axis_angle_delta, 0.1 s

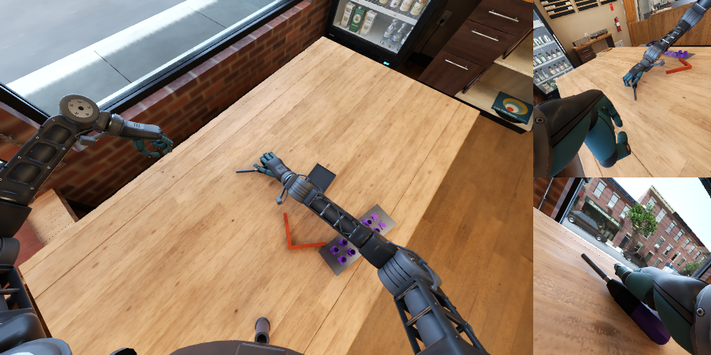R 579 43 -11, 33 29 -90, 69 58 44, 0, tips 64 96 80, 23 81 105, 5 84 111, -13 79 106. L 501 400 170, -22 -13 -97, -53 85 0, 3, tips 17 -34 106, 18 -60 108, 7 -44 74, -10 -40 66. Base. Head 7 66. Camera 219 7 709, 41 5 -91, 12 -99 0

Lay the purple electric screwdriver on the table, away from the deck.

right position: 0.3 0.3 2.5; thumb: 0.0 0.0 0.1; index: 0.0 0.0 0.0; middle: 0.0 0.1 0.0; ring: 0.0 0.0 0.0
left position: 0.0 0.0 0.0; gripper: 0.3; thumb: 0.0 0.0 0.0; index: 0.0 0.0 0.0; middle: 0.0 0.0 0.0; ring: 0.0 0.0 -0.1
base: 0.0 0.0 0.0
